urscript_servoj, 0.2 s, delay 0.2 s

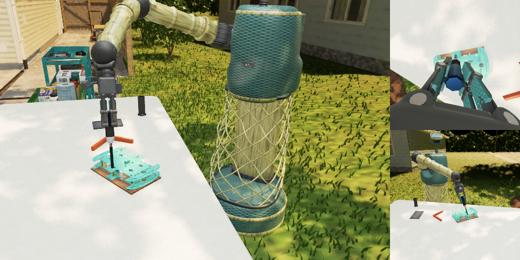R joints 112 30 48 70 125 52 66, 983 -227 209, 24 21 -95, -61 -73 -31, 26. Torso joints 633. Base. Camera 1685 487 599, -81 -43 -40, -48 88 3
servoj([1.9586, 0.5267, 0.8414, 1.2282, 2.1842, 0.9136, 1.1439])
rq_move(196)
set_torso([0.633])
set_base([0.000, 0.000, 0.0000])

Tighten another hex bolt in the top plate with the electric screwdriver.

servoj([1.9707, 0.6452, 0.8488, 1.3738, 2.1436, 0.7388, 1.1479])
rq_move(255)
set_base([0.000, 0.000, 0.0005])
